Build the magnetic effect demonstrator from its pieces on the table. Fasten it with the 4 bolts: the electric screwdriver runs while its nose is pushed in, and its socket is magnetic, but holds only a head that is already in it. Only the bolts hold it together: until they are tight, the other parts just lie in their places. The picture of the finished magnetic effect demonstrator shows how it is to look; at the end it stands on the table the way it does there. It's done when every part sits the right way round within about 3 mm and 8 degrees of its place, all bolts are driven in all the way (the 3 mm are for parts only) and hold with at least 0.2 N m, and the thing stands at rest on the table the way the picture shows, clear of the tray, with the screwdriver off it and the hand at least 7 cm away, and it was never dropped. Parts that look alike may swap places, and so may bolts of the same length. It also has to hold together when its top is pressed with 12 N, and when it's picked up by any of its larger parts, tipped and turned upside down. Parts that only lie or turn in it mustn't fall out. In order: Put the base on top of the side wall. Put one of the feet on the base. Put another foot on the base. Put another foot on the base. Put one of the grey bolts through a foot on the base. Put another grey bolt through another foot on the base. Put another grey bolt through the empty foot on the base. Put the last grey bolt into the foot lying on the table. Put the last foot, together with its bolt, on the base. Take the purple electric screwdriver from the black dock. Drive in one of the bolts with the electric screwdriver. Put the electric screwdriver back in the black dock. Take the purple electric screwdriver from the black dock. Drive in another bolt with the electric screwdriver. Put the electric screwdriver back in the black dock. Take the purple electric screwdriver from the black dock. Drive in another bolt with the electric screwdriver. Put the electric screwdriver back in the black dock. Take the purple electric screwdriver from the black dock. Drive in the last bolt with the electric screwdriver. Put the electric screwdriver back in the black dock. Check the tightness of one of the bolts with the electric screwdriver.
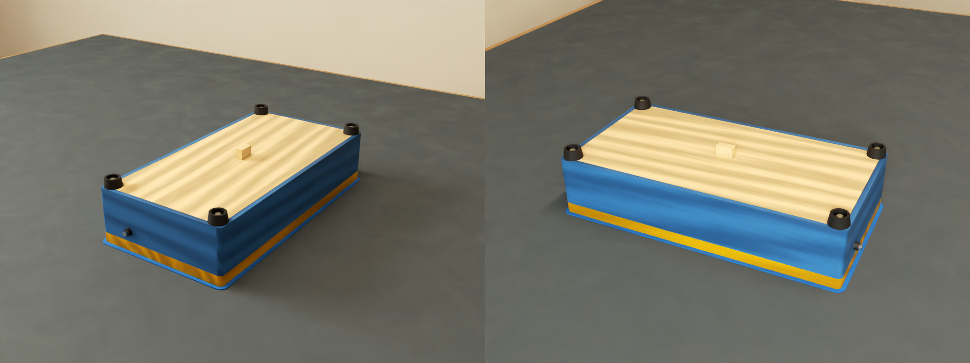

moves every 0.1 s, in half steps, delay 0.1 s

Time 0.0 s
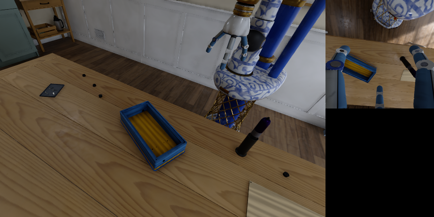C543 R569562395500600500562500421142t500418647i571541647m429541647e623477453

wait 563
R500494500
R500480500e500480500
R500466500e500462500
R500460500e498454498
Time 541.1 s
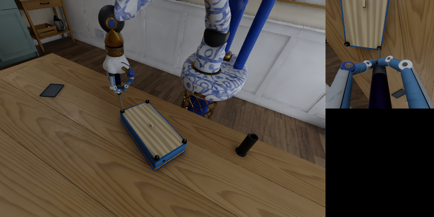C543 R466597378498600500403498477023t500482643i514496639m483519643e532490396

hold
hold
hold
hold
Re473496529
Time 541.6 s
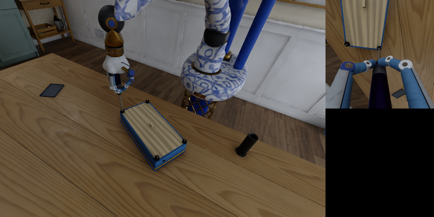C543 R466597378498600500403498477023t500482643i514496639m483519643e532490396

hold
hold
hold
hold
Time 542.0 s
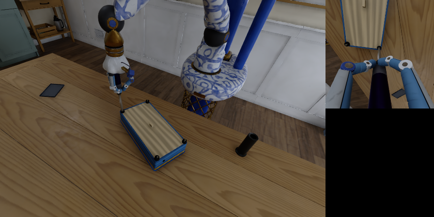C543 R466597378498600500403498477023t500482643i514496639m483519643e530489400

hold
hold
hold
hold
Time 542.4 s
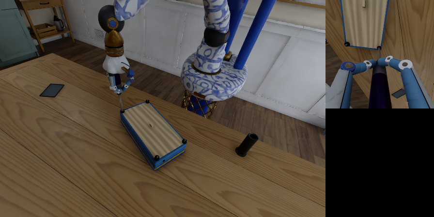C543 R466597378498600500403498477023t500482643i514496639m483519643e530489400

hold
hold
hold
hold
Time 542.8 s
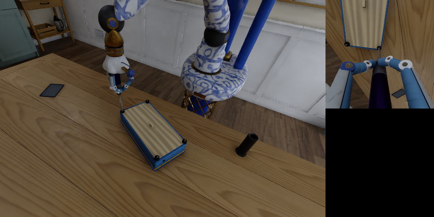C543 R466597378498600500403498477023t500482643i514496639m483519643e530489400

hold
R504522498498502498500
hold
R502520498
hold
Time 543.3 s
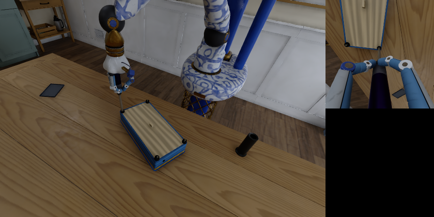C543 R466597378498600500402498478023t500482643i514496639m483519643e530488400

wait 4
R504522498500502498500
hold
R502520498
hold
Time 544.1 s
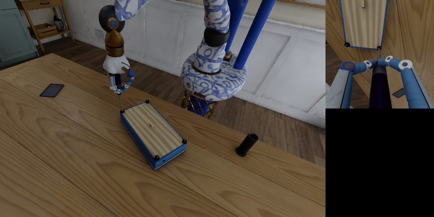C543 R466597378498600500402498479023t500482643i514496639m483519643e530489400

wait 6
R502522498
hold
hold
hold
hold
Re480504514
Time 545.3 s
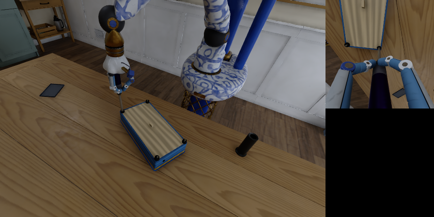C543 R466597378498600500402498479022t500482643i514496639m483519643e530489400

hold
Ri484503493
hold
hold
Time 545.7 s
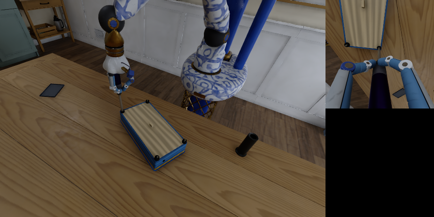C543 R466597378498600500402498479022t500482643i514496639m483519643e529488402

hold
R504520498498502498500
hold
hold
R502522498
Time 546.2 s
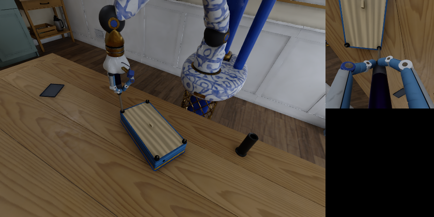C543 R466597378498600500402498480022t500482643i514496639m483519644e529488402

hold
hold
R502520498
R502520498500502496500
hold
R502522498
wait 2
R504520498
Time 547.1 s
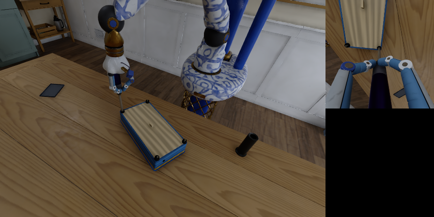C543 R466597378499600500402499480022t500482643i514496639m483519644e529488402

hold
hold
R502522498
hold
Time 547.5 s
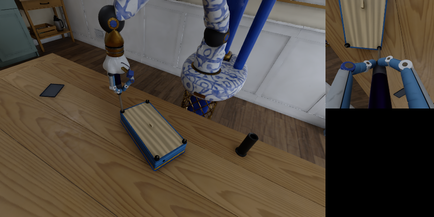C543 R466597378498600500402498480022t500482643i514496639m483519644e529488402

hold
R504520498498502498500
hold
hold
R502522498
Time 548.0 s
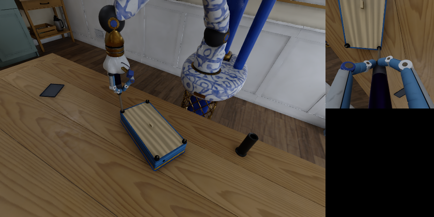C543 R466597378498600500402498481022t500482643i514496639m483519644e529488402

hold
hold
R502520498
hold
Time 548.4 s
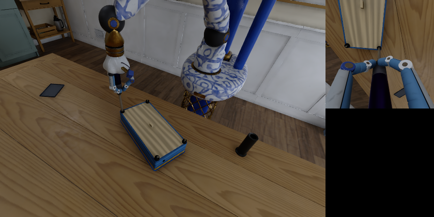C543 R466597378498600500402498481022t500482643i514496639m483519644e529488402

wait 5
Re485506505
hold
hold
hold
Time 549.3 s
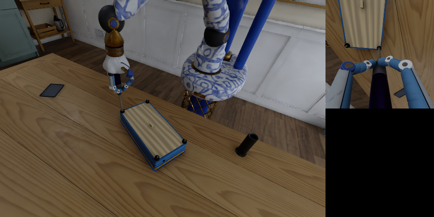C543 R466597378498600500402498481022t500482643i514496639m483519644e528488403

R504522498
hold
R504520498500502498500
hold
R502522498
